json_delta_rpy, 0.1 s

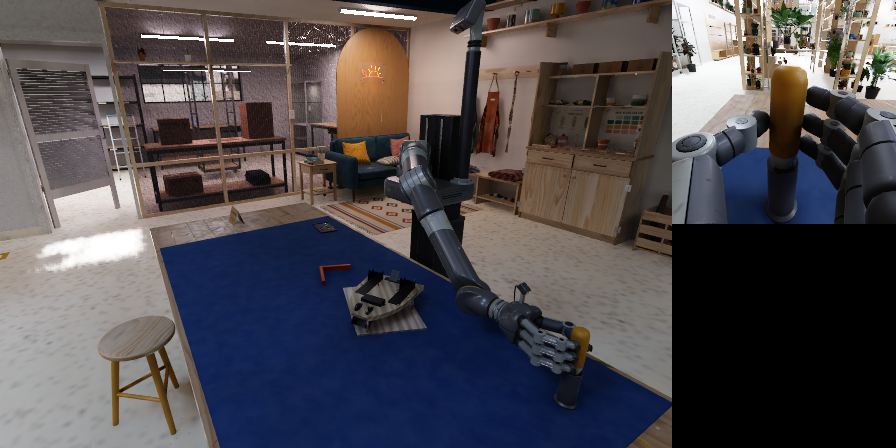R 339 862 145, -1 100 2, 100 1 -2, 32, tips 0 -27 174, 30 29 177, 0 29 177, -30 28 177. Base. Camera 1134 1188 690, -47 -82 -33, -86 50 -2

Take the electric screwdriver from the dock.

{"arm": {"grip": 0.30, "thumb": {"thumb_x": 0.0, "thumb_y": -1.5, "thumb_z": 0.9}, "ring": {"ring_x": 0.0, "ring_y": 1.6, "ring_z": -0.2}}}
